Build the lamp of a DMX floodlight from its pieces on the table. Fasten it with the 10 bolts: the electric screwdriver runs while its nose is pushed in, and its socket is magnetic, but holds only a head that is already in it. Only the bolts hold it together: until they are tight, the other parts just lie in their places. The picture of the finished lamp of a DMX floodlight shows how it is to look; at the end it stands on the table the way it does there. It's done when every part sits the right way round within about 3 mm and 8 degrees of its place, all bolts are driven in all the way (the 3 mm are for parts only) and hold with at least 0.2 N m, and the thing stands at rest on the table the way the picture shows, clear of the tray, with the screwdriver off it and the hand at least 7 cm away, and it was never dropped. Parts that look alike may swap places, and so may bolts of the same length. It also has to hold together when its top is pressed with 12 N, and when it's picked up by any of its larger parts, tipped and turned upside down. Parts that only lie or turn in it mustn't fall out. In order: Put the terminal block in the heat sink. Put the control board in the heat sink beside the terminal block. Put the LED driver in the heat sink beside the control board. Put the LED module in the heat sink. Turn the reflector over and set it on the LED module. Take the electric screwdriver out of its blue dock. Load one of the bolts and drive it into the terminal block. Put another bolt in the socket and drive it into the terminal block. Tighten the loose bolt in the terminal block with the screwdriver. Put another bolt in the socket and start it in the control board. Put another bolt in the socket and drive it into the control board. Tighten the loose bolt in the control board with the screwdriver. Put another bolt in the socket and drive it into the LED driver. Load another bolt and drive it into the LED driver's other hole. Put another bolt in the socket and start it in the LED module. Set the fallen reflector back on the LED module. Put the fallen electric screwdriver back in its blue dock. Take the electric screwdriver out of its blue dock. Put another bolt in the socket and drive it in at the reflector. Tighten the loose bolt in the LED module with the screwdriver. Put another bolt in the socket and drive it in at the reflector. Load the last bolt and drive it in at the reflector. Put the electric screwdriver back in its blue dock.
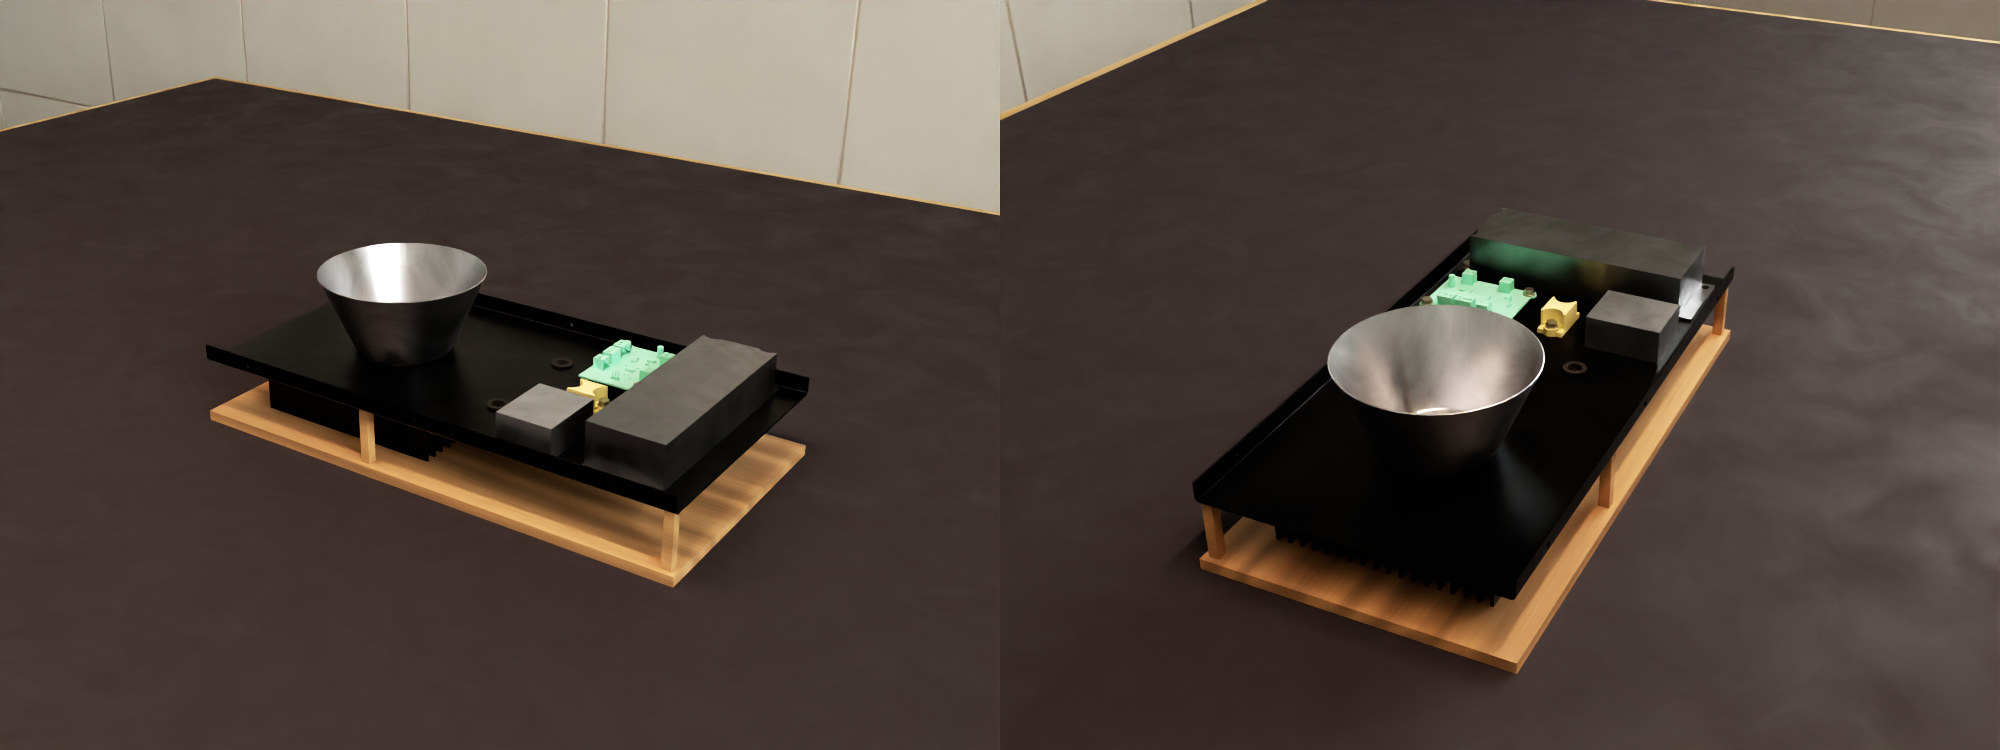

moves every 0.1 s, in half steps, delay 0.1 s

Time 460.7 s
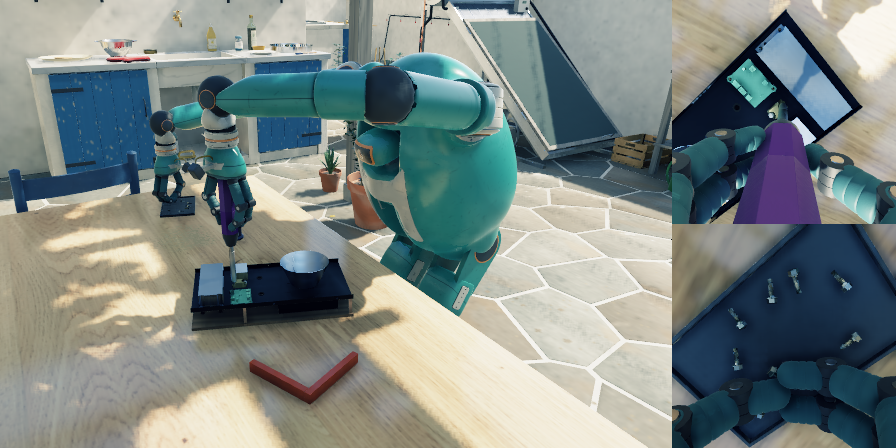C523 R378644624500600500461500408000t500495629i512505630m488504630e440575665 L449600489501600500416501555023t500520645i512480646m488480646e519537468

hold
hold
hold
hold
hold
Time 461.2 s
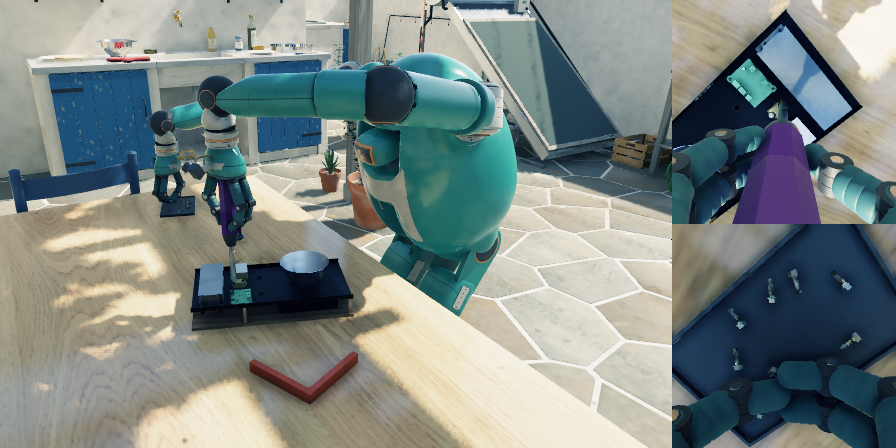C523 R378644624500600500461500408000t500495629i512505630m488504630e440575665 L449600489501600500416501555023t500519645i512480646m488480646e519537468

hold
hold
hold
hold
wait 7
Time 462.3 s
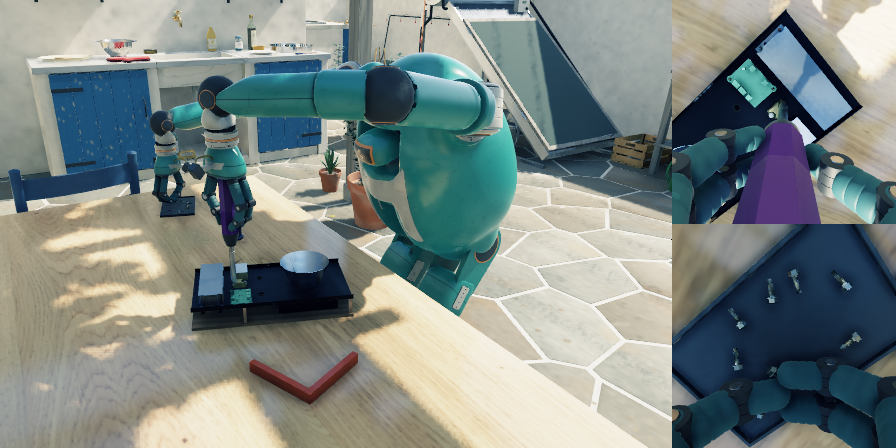C523 R378644624500600500461500408000t500495629i512505630m488504630e440575665 L449600489501600500416501555023t500519645i512480646m488480646e519537468

hold
L502496501
L502498501
hold
L500502500
L500504500
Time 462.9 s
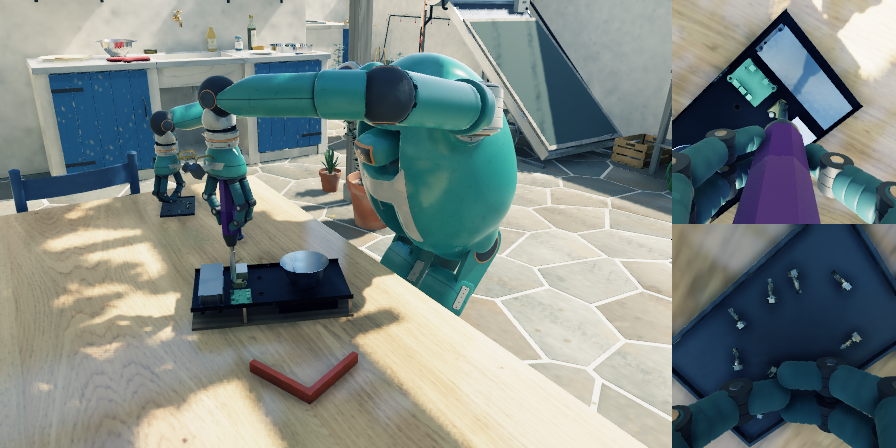C523 R378644624500600500461500408000t500495629i512505630m488504630e440575665 L449600489501600500416501555023t500519645i512480646m488480646e520537468

L500504500
hold
hold
hold
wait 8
